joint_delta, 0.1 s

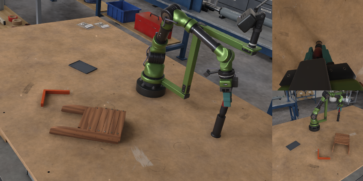R joints -51 25 47 95 -29 61 -38, -9 476 950, -14 25 -96, 87 50 0, 31. Camera 1159 1131 1696, -59 -63 -51, -77 62 11

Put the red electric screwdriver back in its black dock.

R500501500501500498501469
